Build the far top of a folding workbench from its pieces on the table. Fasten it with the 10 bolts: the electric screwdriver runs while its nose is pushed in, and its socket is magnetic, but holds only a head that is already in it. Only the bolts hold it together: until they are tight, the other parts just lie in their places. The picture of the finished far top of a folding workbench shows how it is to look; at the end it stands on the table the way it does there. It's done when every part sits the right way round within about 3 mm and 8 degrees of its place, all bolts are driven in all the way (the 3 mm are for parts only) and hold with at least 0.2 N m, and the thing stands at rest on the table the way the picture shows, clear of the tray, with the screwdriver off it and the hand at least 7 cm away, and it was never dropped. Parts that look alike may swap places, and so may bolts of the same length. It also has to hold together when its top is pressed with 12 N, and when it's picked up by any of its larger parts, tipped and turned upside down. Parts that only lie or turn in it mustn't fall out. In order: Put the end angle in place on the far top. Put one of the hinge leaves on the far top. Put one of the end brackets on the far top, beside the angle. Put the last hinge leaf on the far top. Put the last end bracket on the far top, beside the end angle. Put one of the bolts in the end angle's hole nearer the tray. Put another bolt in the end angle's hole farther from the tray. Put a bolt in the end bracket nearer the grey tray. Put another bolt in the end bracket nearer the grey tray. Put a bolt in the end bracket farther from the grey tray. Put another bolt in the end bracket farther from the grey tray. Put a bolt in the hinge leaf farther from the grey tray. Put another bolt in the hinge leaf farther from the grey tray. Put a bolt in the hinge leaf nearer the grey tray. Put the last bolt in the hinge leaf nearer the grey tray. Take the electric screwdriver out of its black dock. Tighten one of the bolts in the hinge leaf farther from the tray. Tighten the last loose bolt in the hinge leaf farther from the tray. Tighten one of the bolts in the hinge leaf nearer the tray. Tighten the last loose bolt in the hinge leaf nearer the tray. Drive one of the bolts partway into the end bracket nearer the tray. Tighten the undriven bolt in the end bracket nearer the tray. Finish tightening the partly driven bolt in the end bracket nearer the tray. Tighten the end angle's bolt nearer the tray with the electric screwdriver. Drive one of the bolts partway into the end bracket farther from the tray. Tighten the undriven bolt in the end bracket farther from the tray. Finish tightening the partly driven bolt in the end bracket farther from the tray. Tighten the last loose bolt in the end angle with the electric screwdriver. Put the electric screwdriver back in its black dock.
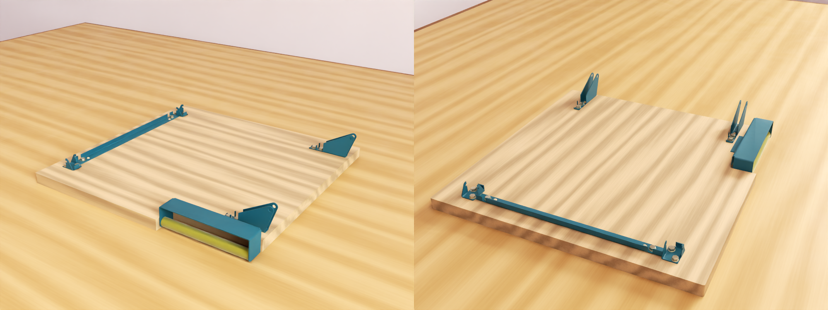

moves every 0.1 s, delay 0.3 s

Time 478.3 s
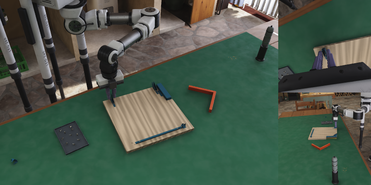C542 R469714477500600500592500540015e514656555

R500491500
hold
hold
hold
hold
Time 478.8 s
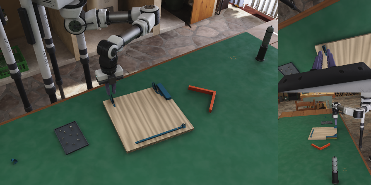C542 R469708477500600500592500540015e514653555

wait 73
R499500499500500500521
R495500495500499500500
R490500490500497500500
R481500482500494500500
R473500475500491500500
R466500468500489500500
R463500464500488500500
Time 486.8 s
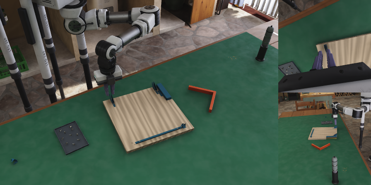C542 R467708475500600500591500542015e514653552

R460499462500488500500
R460499462500488500500
R460500463500488500500
R460500463499488500500e476501448
R459500462499488500500
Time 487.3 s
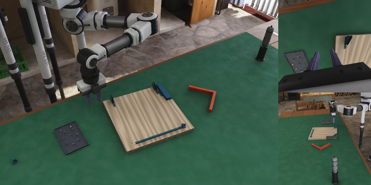C542 R451708459501600501582499558036e510650527

R459499462499488500500
R460500462500487500500
R460500462499487500500
R460501461499488500500
R460500461499488500500
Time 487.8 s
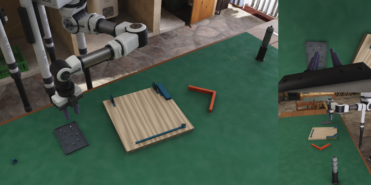C542 R430708440501600501567499574036e496649500

R460500461500488500500
R460500462499488500500
R461500462499488500500
R462501463499488500500
R463504465499489501500
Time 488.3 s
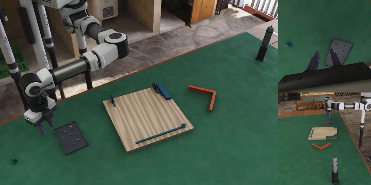C542 R409708421501600501549498587036e476649480

R467507469499491501500
R474511475499493500500
R482514481499496500500
R489514488
R495510493
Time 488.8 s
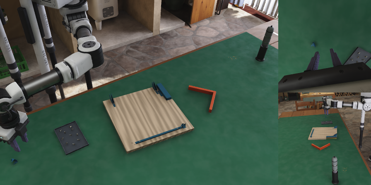C542 R390710403500600501531499595036e452650467

R498505497
hold
hold
hold
hold
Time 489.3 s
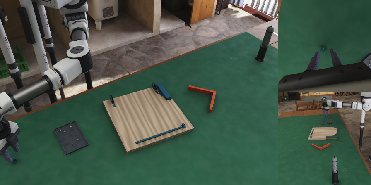C542 R384715397500600500527499596036e443654465

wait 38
R500501500
R500504500
R500508500
R500512500
R500513500
R500510500
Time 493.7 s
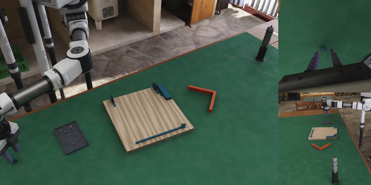C542 R384716397500600500528500596036e444654465

R500506501
R500502502
R501500503
R501498503
R501497503
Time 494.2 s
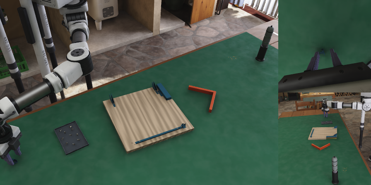C542 R384721397500600500528500596036e443656465

R500496502
R500495502
R500492501
R501490500
R500490499
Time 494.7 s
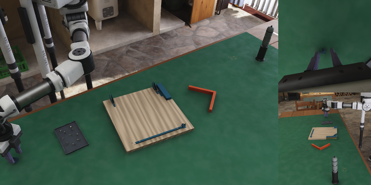C542 R384719399500600500528500596036e445656465

R500492499
hold
R500498500
hold
hold
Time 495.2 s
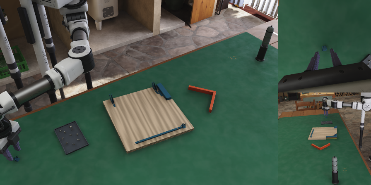C542 R384715399500600500528500596036e445654465

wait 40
R500500500500499500490
hold
hold
hold
hold
hold
hold
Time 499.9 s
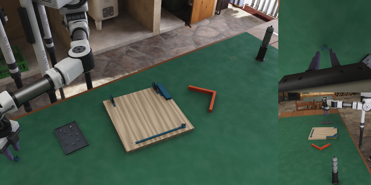C542 R384715399500600500527500596026e445653465

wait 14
R500501500
R500504500
R500507500
R500510500
R500511500500499500500
R500511500
R500509500
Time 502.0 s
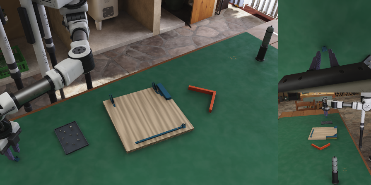C542 R384717399500600500527500596026e445654465

R500507500
R500504500
hold
hold
hold
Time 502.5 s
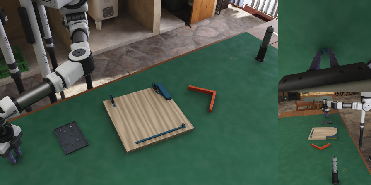C542 R384722399500600500526500597026e445656465

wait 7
R500500499500500500496
hold
R500500500
hold
hold
R500500500500500500496
hold
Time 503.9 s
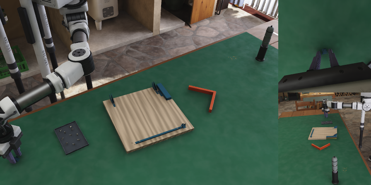C542 R384722399500600500526500597022e445657465

R500500500500500500496
hold
R500500500500500500496
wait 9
R501498500
R502493500
R506485501
R511479502500501500500
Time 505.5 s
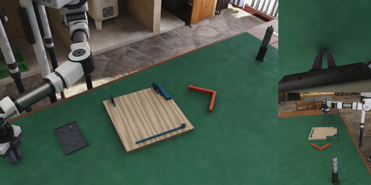C542 R384722399500600500526500597016e445657465

R521475503500502500500
R530476504500504500500
R540481506501507500500
R546488507501510500500
R551495508500512500500
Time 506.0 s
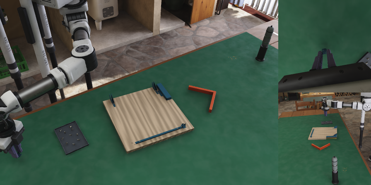C542 R389714399500600500527500596016e449653466

R553499509500514500500
R553500509500514499500
R553499509501514499500e533504521
R553499509501514500500
R554500508500513500500
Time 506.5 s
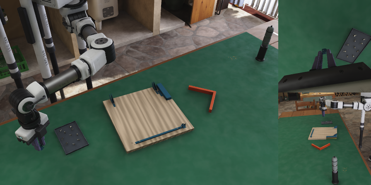C542 R412708403500600500544500590016e468649474

R554501508500513500500
R554500508500514500500
R555500508500514500500
R555500507500514500500
R555500507500513499500
